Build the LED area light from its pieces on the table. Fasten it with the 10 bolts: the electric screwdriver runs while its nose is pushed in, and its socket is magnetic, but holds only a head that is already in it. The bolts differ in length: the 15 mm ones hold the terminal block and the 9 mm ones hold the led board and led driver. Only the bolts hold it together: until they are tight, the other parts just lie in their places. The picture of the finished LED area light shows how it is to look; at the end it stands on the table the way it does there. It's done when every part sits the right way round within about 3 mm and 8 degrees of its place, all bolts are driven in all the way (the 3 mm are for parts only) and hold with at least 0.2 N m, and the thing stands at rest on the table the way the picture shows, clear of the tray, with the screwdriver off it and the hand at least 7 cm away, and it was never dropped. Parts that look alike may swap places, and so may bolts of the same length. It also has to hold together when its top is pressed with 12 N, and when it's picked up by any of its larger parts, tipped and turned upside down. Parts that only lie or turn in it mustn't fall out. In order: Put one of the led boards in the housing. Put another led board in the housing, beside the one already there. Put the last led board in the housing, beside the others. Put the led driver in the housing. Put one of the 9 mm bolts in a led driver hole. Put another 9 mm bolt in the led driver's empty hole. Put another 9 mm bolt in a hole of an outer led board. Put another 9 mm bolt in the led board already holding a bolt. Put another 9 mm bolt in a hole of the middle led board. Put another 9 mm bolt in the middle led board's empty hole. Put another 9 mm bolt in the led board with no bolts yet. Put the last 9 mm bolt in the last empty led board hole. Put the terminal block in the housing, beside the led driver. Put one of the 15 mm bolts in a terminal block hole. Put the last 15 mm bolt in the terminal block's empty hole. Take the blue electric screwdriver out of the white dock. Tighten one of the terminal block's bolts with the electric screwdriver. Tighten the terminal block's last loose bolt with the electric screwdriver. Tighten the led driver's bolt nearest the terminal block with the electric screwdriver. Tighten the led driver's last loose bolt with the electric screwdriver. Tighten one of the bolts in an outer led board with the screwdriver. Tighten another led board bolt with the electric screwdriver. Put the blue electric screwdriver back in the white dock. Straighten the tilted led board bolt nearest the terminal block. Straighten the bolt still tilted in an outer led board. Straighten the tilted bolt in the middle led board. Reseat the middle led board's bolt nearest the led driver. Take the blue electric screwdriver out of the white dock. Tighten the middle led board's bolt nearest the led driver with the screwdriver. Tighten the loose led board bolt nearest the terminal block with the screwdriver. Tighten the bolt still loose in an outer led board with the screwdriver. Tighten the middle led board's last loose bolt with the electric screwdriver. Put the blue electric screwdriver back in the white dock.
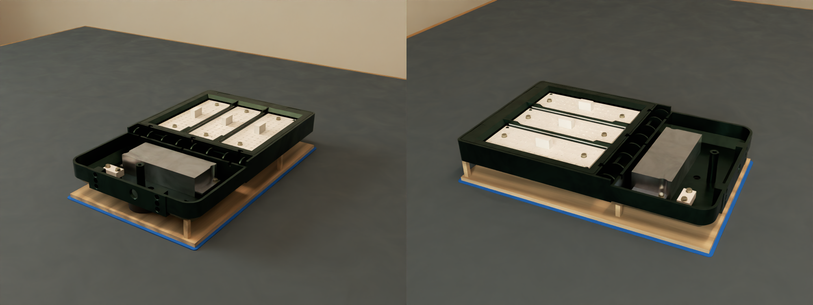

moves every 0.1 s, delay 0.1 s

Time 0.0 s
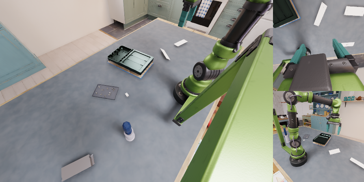C557 R569567416500600500568500574094e576503338

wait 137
R500500500500500500494
R506503501499500499500
R514507502498501498481
R525513503497501497500
R535519504496501496469
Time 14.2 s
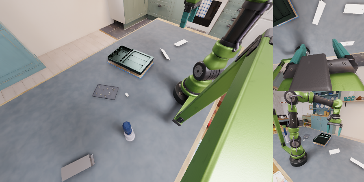C557 R575570416502600497568500573079e577503341

R541523505495501496500
R542524506495502495487
R542523505495502494500
R542522505495501494491
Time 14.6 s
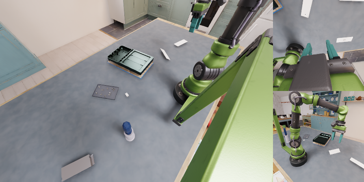C557 R591578418508599490570501571052e577504347

R542523505495501495500
R543524506495502495494
R543525506495502494500
R542527507495501494497
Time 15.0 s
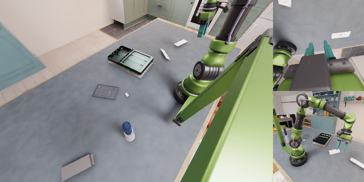C557 R609589420515597482572502570036e580507358

R542527507495501495500e505515533
R542527507495502495500
R541527507496502494500e504520534
R541527506496501494500
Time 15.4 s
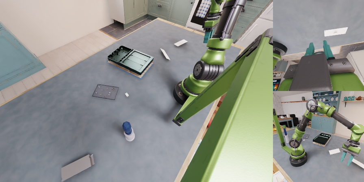C557 R627600423522594474574502568033e583513372

R539526505496501495500e505524532
R539527504496501495500
R534527504496501495500e505527528
R528526502497501496500
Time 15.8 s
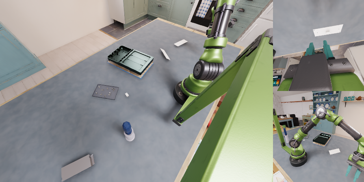C557 R644612424528590467575501566033e586524386

R517522503498500497500e502519517
R508518502
R502511501
R500505500
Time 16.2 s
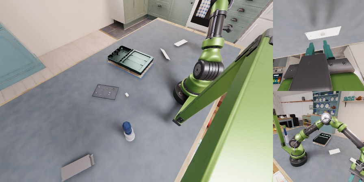C557 R651621425531588464575500566033e588533394

hold
hold
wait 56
R501500501499500499500
R505502504495500495500
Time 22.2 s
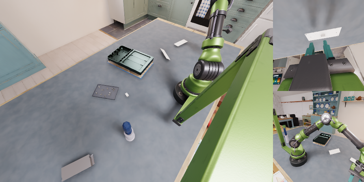C557 R651622425531588465575500566033e588533394

R510506506491500492500
R514511503490500491500
R516514499491500492500
R512515496495500495500
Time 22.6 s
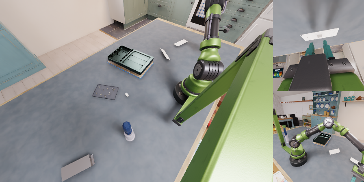C557 R654624427539581455575500566033e587541400

R507515494
R503513496
R501510498
R500506499
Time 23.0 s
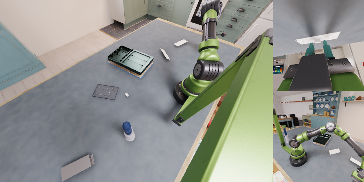C557 R658631425542577452575500566033e589547403

hold
hold
R500499501500500500467
hold
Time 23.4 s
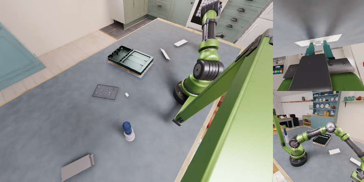C557 R658632425542577452575500566033e589547403

R500500500
hold
hold
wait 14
R499494500500501500500
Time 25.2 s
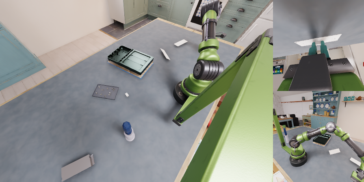C557 R658632425542577452575500566017e589547403

R496485500
R485481499501503500500
R470484497502507501500
R458487496503511502500
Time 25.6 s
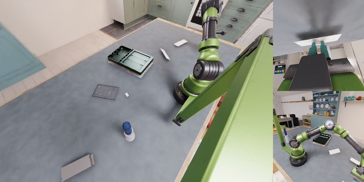C557 R653626424540577451578499563017e587544402

R451488495503513502500
R448489494502513501500
R447489494502513501500
R448490494502513502500
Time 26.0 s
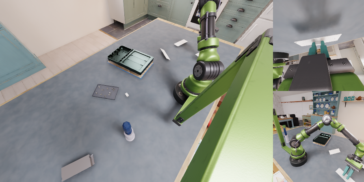C557 R632621422530580448588498548017e578536398

R448490494502513502500
R448490495501513501500
R447490495501513501500
R448490495501514501500
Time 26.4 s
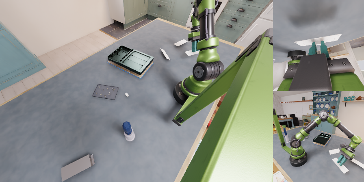C557 R607616420517582446596499528017e568529391

R450491495501514501500
R451492496500513502500
R450493497500513502500
R448494496500513501500e483496490
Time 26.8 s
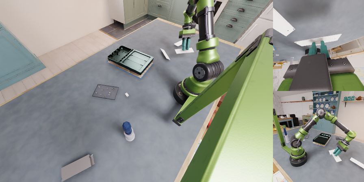C557 R588613419506583445599500511017e563526387

R447495493500513501500
R447495492499514501500
R447496493499514501500
R448497495499513501500
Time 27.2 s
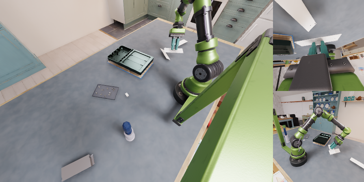C557 R565610416494583444600501491017e556524383

R449498495498513501500
R448497495498513501500
R447496495498513501500
R447496495498513501500
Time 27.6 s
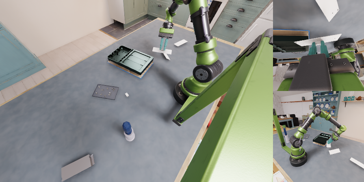C557 R540609414482581444595501470017e549524379

R447497496498514501500
R447498496497514502500e481505493
R447498495497513502500
R454502496497511501500
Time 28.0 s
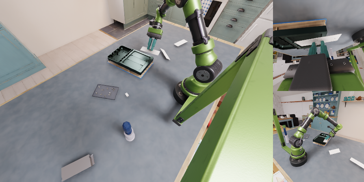C557 R520608413471579446589501454017e543525376

R463507497497509501500
R477512499498506501500
R490515499
R498512500
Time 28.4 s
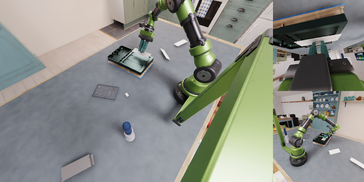C557 R506611412464576446583500444017e537529376

hold
hold
hold
R500500500
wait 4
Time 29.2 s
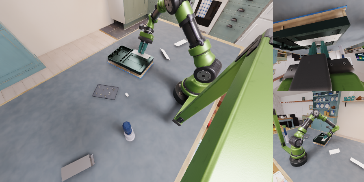C557 R506614412464576447583500444017e536530376

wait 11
R499501500
R498504500
R497508499501499500500
R497510499
R498508499
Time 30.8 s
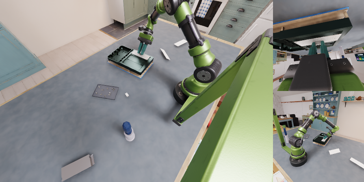C557 R505616412464577447583500445017e535531377

R500504500
hold
hold
R500500500
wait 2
R500502500
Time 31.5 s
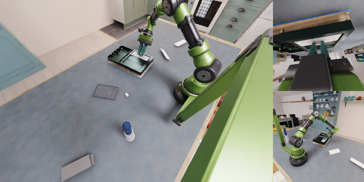C557 R505618412464577447583500445017e534532377

R500504500
R501505500
R501505500
hold
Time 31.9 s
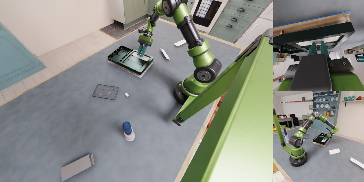C557 R505619412464577447583500445017e534532377

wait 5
R500502501500500500514
R500502501500500500509
hold
hold
hold
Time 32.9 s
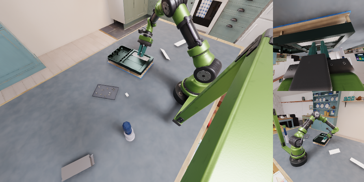C557 R505619412465577446583500445019e534533378

R500501500
hold
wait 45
R500497500
R500490499
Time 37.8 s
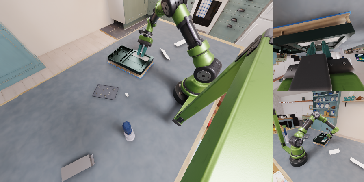C557 R505619412464577447583500445026e534533378

R505483501503497497504
R513480506507492493500
R522482511511487489503
R531486513514484485500
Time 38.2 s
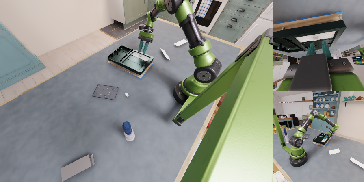C557 R509612413474582450587498451028e535529375

R536490514515481482500
R536492515514479481500e492496485
R536495516513479480503
R536496516512479480500
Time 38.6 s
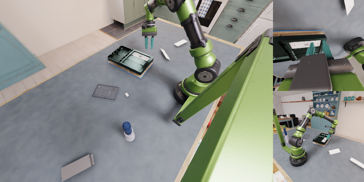C557 R526608420514594469595478478029e533526367

R536497516512479479500
R536499515511480479500
R536501515510480478500
R536503515509480477500
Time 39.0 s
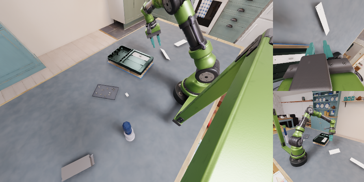C557 R540607426545589490589455498032e530525363

R534507514508482478500
R531510513506484480500
R523513510504489484500
R512515505502494491500
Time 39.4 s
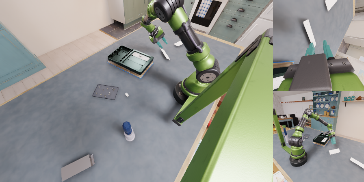C557 R554611432570571512569429513032e524529358

R505512502501498497500
hold
hold
hold
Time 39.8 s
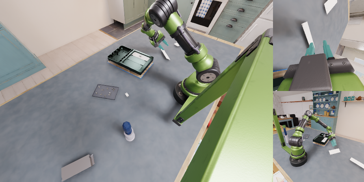C557 R556614432573567515565426514032e520534359

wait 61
R500501500
R499509500
R498519500
R498524499
R500524498
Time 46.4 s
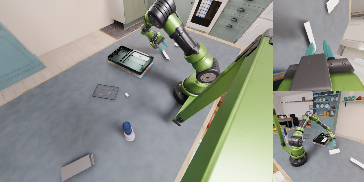C557 R555618432573567515565426514032e519536360

R503519499
R506512502
R507508503
R507507503
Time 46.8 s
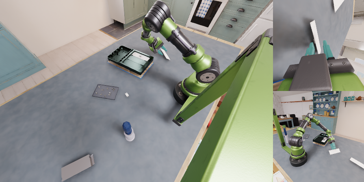C557 R556626432573567515565426514032e517540362

R505505502
hold
hold
R500500500500500500493
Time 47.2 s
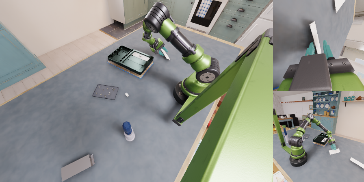C557 R559629433573567515565426514032e517541364

hold
hold
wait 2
R500500500500500500493
hold
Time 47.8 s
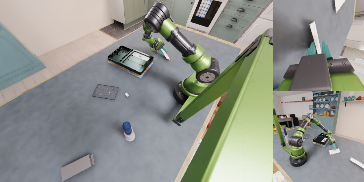C557 R559629433573567515565426514019e517541364

R500500500500500500493
hold
R500500500500500500496
hold
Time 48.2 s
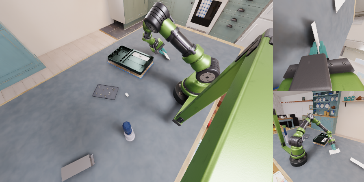C557 R559629433573567515565426514006e517541364

R500500500500500500497
hold
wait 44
R500498500
R501491501500500502500
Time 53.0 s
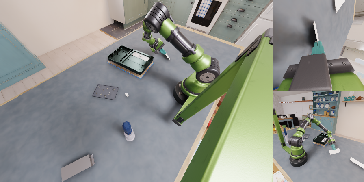C557 R559629433573567515565426514001e517541364

R501484501499500506500
R498485501496500516500
R495490500494500525500
R494494500493500530500
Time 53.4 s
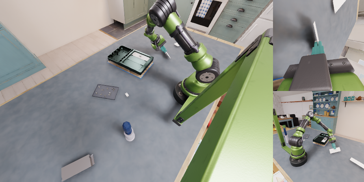C557 R558624434565575514573434516001e523533364

R493496500492500531500
R493497500492500532500
R493497500493500532500
R494497500493500532500
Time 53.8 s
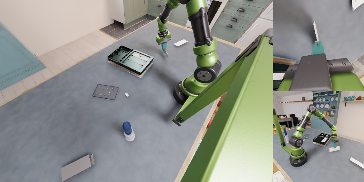C557 R556622433525597504595475521001e545519369

R494497500492500532500
R493497501492500532500
R493497501493500532500e531507521
R494498501493500532500
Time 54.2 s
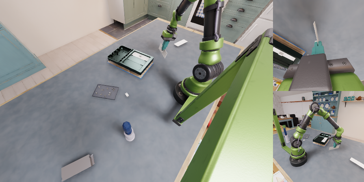C557 R553620434477597494595523520001e563516376

R494501500493500530500
R496510500495500521500
R497518500498500512500
R498517500
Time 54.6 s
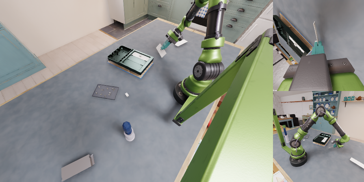C557 R550621434441579487578561516001e574523386

R499511499500500501529
R500505499
hold
hold
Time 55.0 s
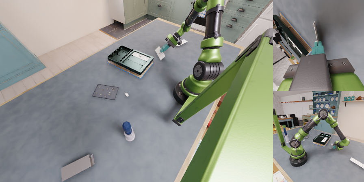C557 R550626434437577486575564516002e576526389

hold
hold
R501501500
R502504501
